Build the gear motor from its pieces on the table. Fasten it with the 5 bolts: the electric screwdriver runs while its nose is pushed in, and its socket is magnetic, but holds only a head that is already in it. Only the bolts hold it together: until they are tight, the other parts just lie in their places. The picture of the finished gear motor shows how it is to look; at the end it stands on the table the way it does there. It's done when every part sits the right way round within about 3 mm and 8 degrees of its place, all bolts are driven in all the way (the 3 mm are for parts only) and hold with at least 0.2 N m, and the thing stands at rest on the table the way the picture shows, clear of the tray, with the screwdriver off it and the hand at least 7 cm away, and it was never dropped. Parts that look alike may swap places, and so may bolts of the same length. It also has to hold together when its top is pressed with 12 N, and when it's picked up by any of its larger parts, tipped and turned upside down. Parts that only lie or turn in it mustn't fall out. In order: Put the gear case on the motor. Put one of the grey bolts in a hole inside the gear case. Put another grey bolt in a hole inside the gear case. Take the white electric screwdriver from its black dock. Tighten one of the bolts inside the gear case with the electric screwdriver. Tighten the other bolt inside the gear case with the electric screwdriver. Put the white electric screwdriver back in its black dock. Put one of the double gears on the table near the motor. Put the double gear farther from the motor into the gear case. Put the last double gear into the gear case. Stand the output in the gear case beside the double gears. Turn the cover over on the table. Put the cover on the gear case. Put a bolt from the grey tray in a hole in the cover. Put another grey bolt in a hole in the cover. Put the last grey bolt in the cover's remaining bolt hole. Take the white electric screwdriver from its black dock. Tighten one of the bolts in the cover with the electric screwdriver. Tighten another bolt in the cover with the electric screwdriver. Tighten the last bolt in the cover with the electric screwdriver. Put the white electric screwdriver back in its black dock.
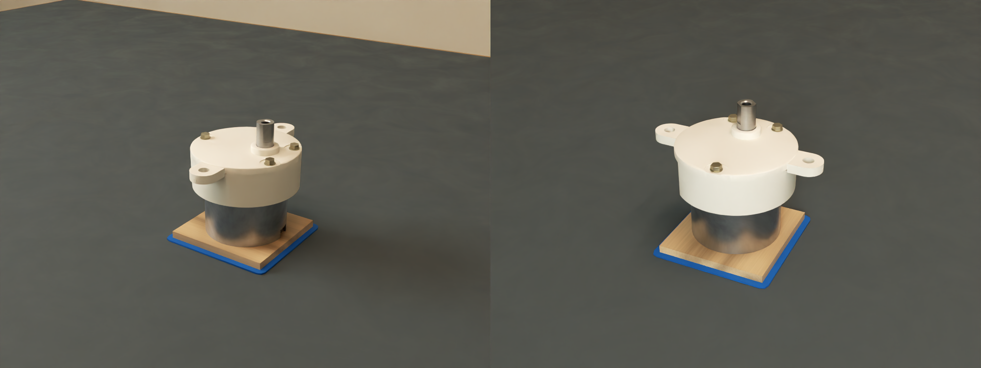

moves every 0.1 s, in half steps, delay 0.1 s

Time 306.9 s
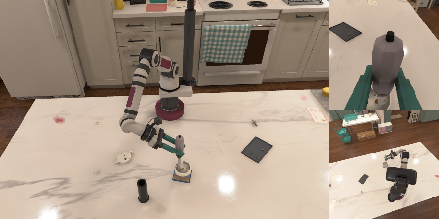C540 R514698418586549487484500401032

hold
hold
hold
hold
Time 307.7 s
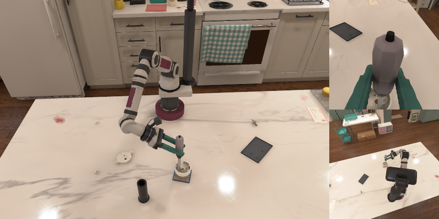C540 R514698418586549487485500401032

hold
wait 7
R501502502
R501498502500496500500
R500496503500490500500
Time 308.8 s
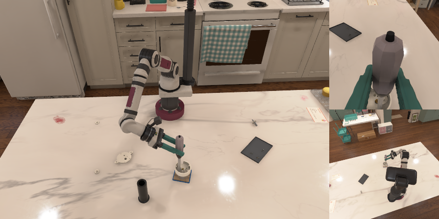C540 R514698418586549486485500401032

R500498503500488500500
R500500503500492500500
R500496500
R501474502
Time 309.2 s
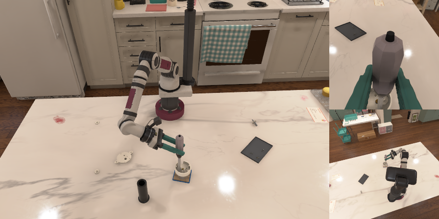C540 R514697419587549492491500400032

R501448502
R500446500500506500500
R499460496499512498500
R500478497499512498500
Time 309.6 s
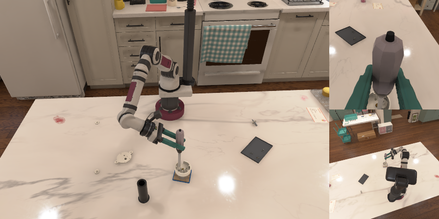C540 R514689419586549490488500401032

R500490500
hold
hold
hold
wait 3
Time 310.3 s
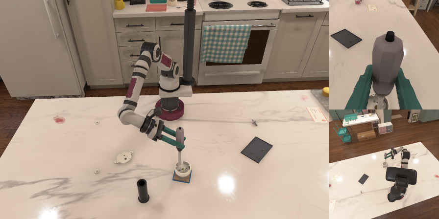C540 R514687418586549486484499401032

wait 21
R499498498
R491492492500506500500
R480484485500512500500
R460470468500524500500
R442458452500534500500
R424452441500540500500
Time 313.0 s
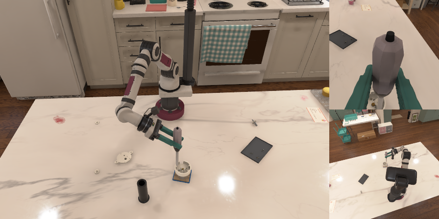C540 R510684415585549479476499403032

R415450436499544498500
R411454434499546498500
R409462438500546500500
R414474441500544500500
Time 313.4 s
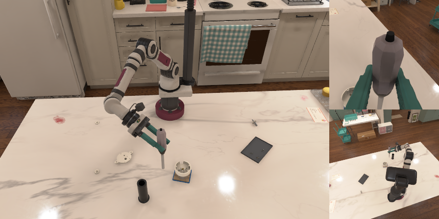C540 R494675403576549456450500414032

R423486445498540501500
R436502454498532501500
R451514466498524501500
R471522480499514498500
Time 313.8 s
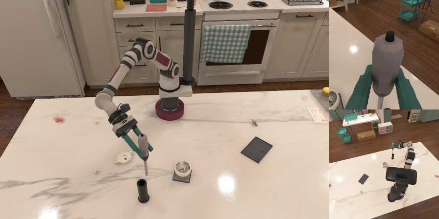C540 R478672392561549438429500430032

R488522492
R497514500500502500500
R500504500
hold
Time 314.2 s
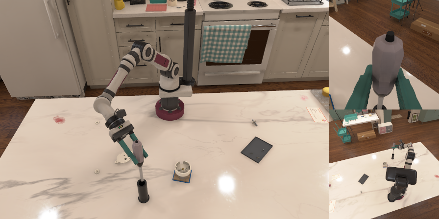C540 R475676389558548434425500434032

hold
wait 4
R500502500
R498508501
R498528501
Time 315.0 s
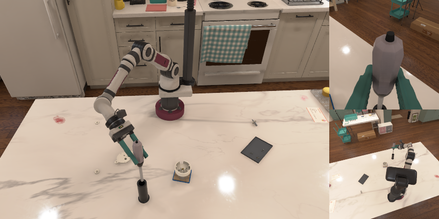C540 R475676389557549434425500434032

R498554501
R500576500
R498586501
R498584501
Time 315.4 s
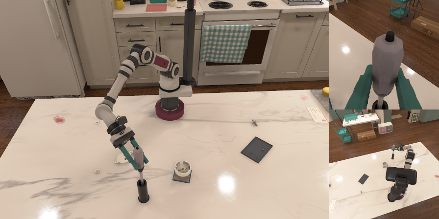C540 R475686389558548434425500434032

R498574501
R498560501
R500544500
R500528500
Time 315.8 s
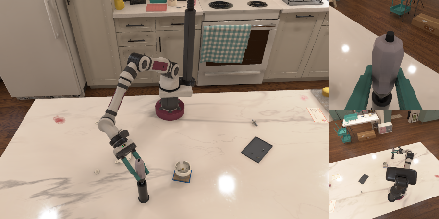C540 R474702389558548434425500434032

R500516500
hold
R500502500
hold
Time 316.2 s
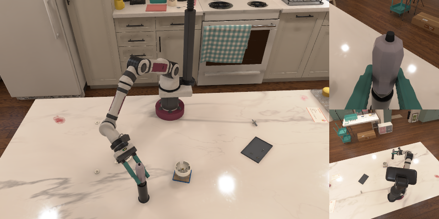C540 R474706389557548434425500434032

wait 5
R500500500500500500524
hold
hold
hold
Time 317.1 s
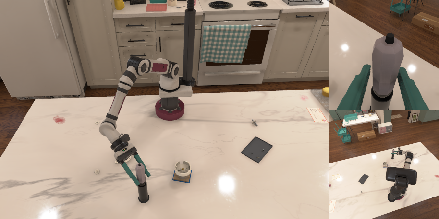C540 R474706389557549434425500434050

R491498511
R472496532
R456494547
R453494553
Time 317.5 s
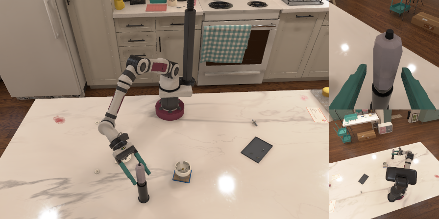C540 R472706392557549434424500434056

R463496544
R481498524
hold
hold
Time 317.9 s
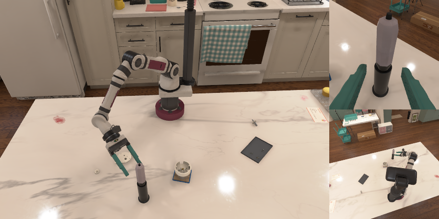C540 R465705400557548434424500435056

hold
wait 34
R495500509503500503500
R488500523505502506497
R473502546509504511507
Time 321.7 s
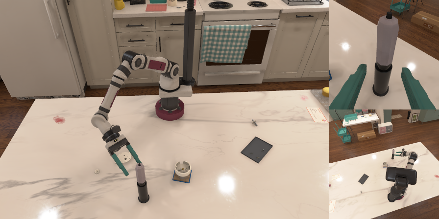C540 R464705400557549434425500434056

R460506567514506517505
R450510584518506522500
R446514592522506523505
R443516594525508524500
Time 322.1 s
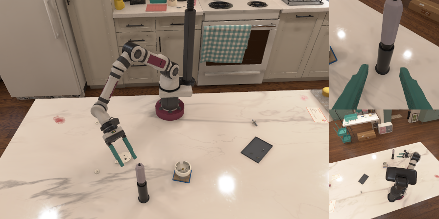C540 R457706413548560436422496438050

R440518594525510524497
R441516591526510522500
R441514588526512522500
R438514591527514519500
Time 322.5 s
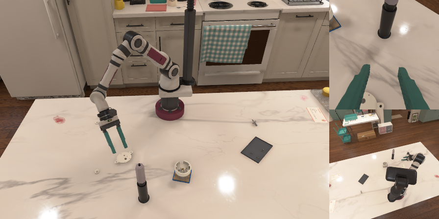C540 R445709432533576444418493443045

R437518597528514518495
R439518598530514517500
R440516597530516517497
R439518595531516516500
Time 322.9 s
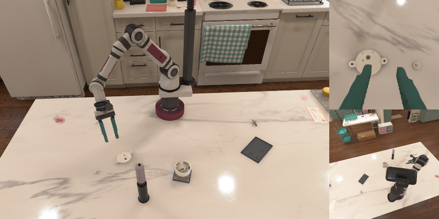C540 R432712450518588456414492449040

R438522594530516514500
R439524592532518513500
R442526593533518512500
R442530596532518510500
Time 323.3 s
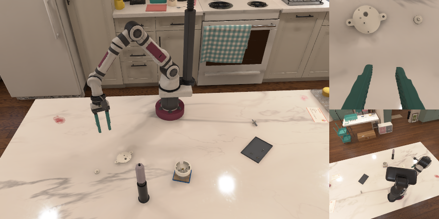C540 R420716469505596472409493458037

R443534597532518510500
R443536594532518507500
R441534591534518506500
R443534591532516504500
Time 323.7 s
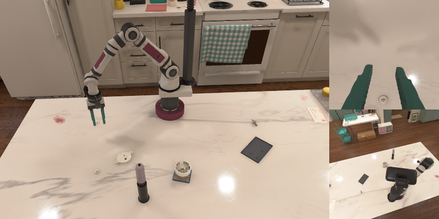C540 R409722488498600492405495469037

R451532588531516503500
R464528572525512502500
R474520550518508503500
R486512527511504504500
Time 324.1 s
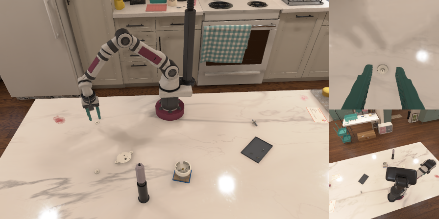C540 R399729505497599512402500478037

R493506511
hold
hold
hold
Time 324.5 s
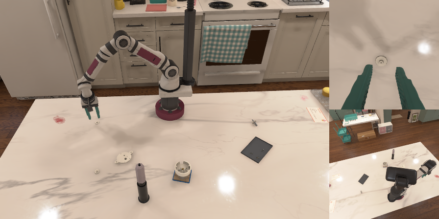C540 R397730509496599517402499480037

hold
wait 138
R501504502497504500486
R504518507487516497500
R506534513477526498479
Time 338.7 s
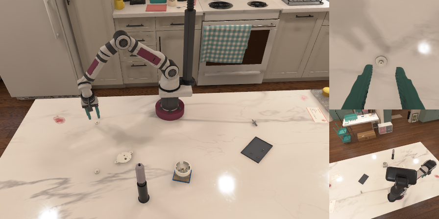C540 R397731509496599515402499482033

R505538512477528498500
R502536509482522500500
R501530504489512499500
R501524502494506499500
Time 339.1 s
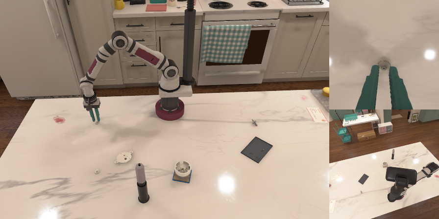C540 R398739511499600502400499499016

hold
R500504500500500500495
hold
hold
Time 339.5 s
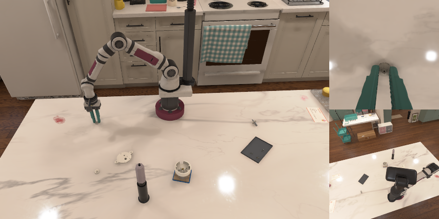C540 R398741511500600500400500501015

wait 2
R502502499
R503504500
R501504502
R500504500
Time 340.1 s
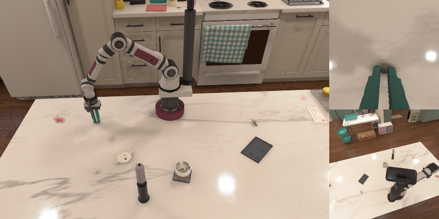C540 R398741511499600500400499500011

hold
R499502498500500500489
hold
hold
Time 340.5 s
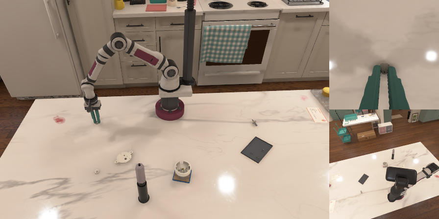C540 R398742511500600500400500500010

R500502500
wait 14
R500498500
R500490500
R503476495498498501500
R510456481494494502500
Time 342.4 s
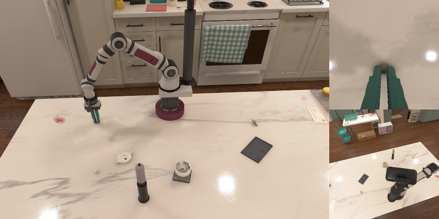C540 R398741511500600500400500500009

R516442463493488504500
R523436447488482505500
R530436436485476504500
R536434428484474506500
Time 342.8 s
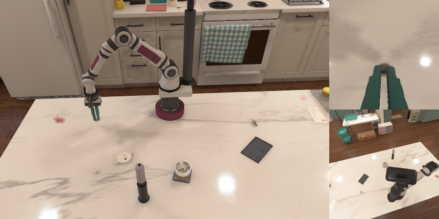C540 R401730504496600495400496493009

R540436423481474505500
R538434421481472505500
R538434421480470504500
R544434422480470504500
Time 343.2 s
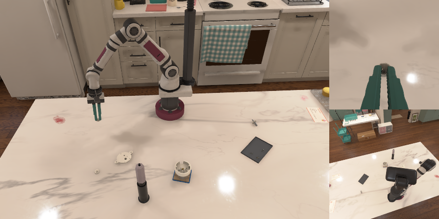C540 R409717490493598483404489475009

R548434423480472501500
R552434425480472501500
R553434427480470501500
R558436429480470501500
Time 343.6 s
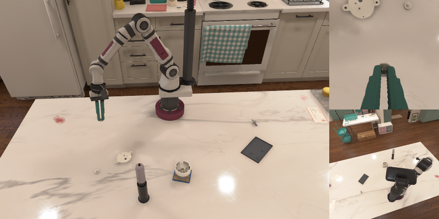C540 R418703474495595470411482459009

R559436430479470499500
R561436433480470498500
R566436435480468498500
R570434437479468497500
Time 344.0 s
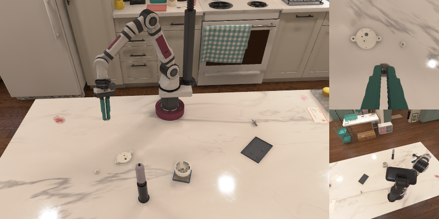C540 R430691460501591458421475444009

R571434438479468497500
R574438439481470495500
R575442440481470493500
R579442445481468493500
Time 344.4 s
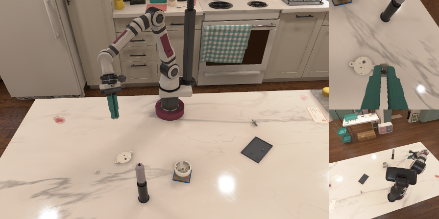C540 R444678448512584448434468432009

R583440449481468493500
R585440452481468493500
R587440454481470493500
R588440458481470490500
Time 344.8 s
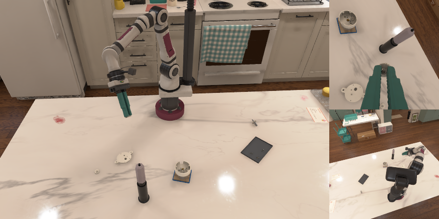C540 R461666438527577442448461424009

R590438461483468488500
R590440464483468488500
R591440466483470488500
R594440469484470487500
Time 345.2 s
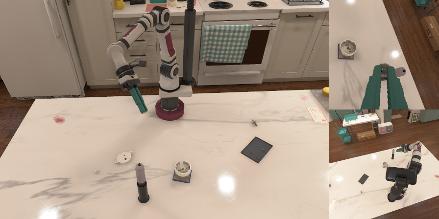C540 R479654430544568441462455419009

R595440470484470487500
R593440472486470486500
R592442476484470484500
R596442480484470484500
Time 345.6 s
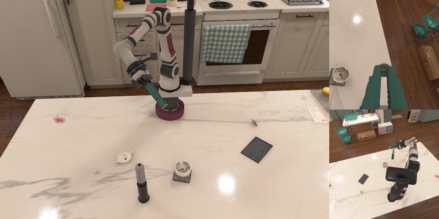C540 R497642424560559446475449418009

R597444485484470484500
R599444490487470485500
R599444493489470483500
R600444498489472483500
